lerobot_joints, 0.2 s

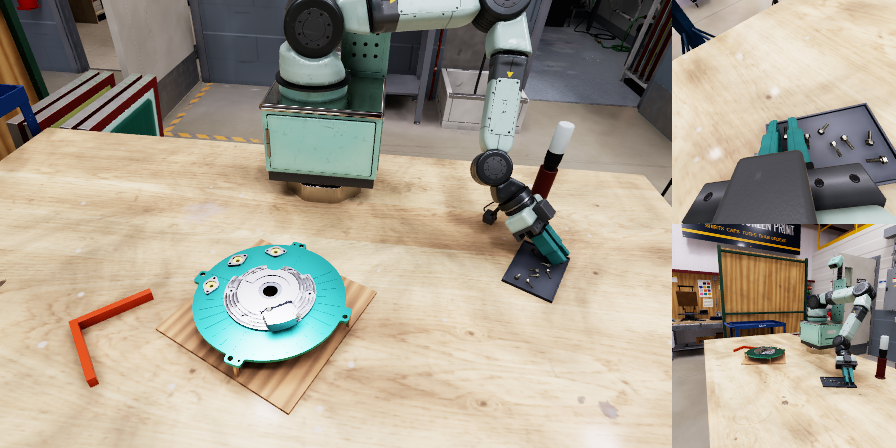R joints -100 78 -33 108 5 -46 42, 229 506 21, 43 68 -59, 85 -53 0, 13. Camera 916 107 600, -78 -6 -62, -11 99 3
{"j1.pos": -99.9, "j2.pos": 77.5, "j3.pos": -33.5, "j4.pos": 108.3, "j5.pos": 4.9, "j6.pos": -45.9, "j7.pos": 42.3, "grip.pos": 14}

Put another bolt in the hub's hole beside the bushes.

{"j1.pos": -99.9, "j2.pos": 77.6, "j3.pos": -33.4, "j4.pos": 108.1, "j5.pos": 4.9, "j6.pos": -45.8, "j7.pos": 42.3, "grip.pos": 0}
